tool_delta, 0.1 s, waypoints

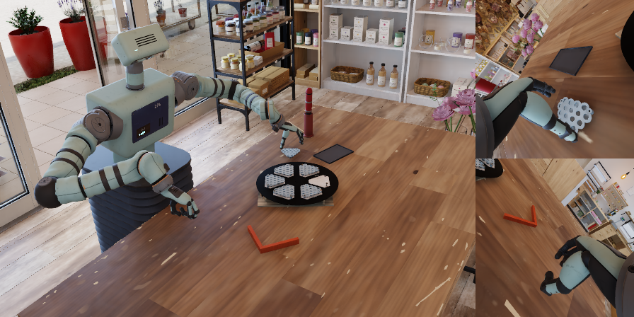R -219 859 1212, 0 100 0, 89 0 -45, 18, tips 14 18 91, 14 60 92, 5 36 62. L 164 963 1853, 2 100 1, -94 2 -34, 81, tips 12 7 104, 18 -86 105, 3 -87 105. Base. Camera 1007, -3 48 88, 100 7 0

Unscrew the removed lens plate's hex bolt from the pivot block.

R499500500500500499499t500500500i500500500m500500499 L500499482500500499499t500500500i500500500m500500500 B500500500
